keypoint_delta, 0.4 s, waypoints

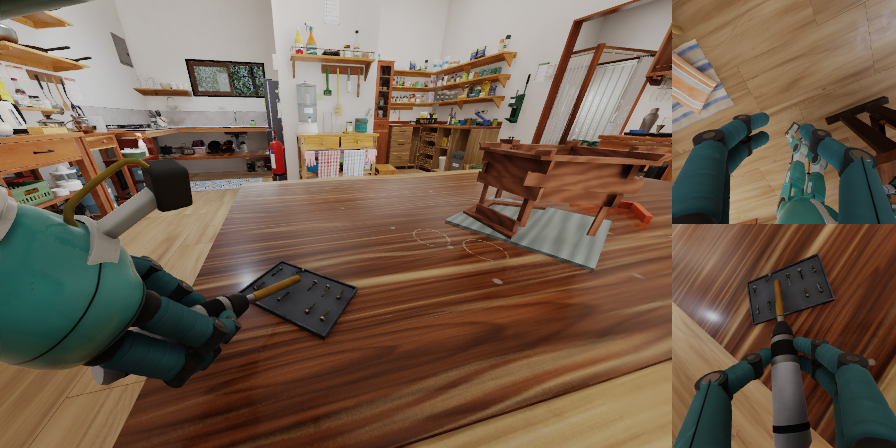R -124 165 152, 17 82 55, 76 24 -60, 21, tips 0 -20 145, 12 18 146, -12 18 146. L -597 -59 -229, 0 100 0, 21 0 98, 33, tips 0 26 146, 12 -24 147, -12 -24 146. Base. Head -44 25. Camera 232, 0 42 91, 100 0 0

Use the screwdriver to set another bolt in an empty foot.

R502494484511504492488497510t500525489i500481492m500477490 L500499500499501495501501504t500500500i500500500m500500500
